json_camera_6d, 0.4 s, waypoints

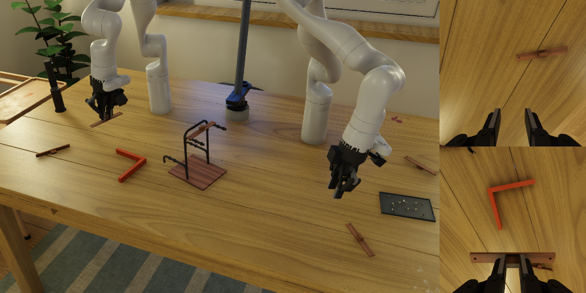R -370 -111 1249, -16 73 67, -65 43 -63, 17. L 314 107 1031, -18 82 55, 10 57 -82, 34. Camera 814, -1 -82 -57
{"right": {"position": [-0.370, -0.111, 1.249], "rotation": [0.740, 0.538, -0.404, -0.652, 0.428, -0.626], "gripper": 0.017}, "left": {"position": [0.314, 0.107, 1.031], "rotation": [0.978, 0.091, 0.187, 0.103, 0.567, -0.817], "gripper": 0.034}}

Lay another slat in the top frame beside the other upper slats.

{"right": {"position": [-0.254, -0.108, 1.209], "rotation": [0.750, 0.526, -0.400, -0.642, 0.436, -0.631], "gripper": 0.000}, "left": {"position": [0.396, 0.161, 1.009], "rotation": [0.943, 0.008, 0.333, 0.276, 0.538, -0.796], "gripper": 0.034}}
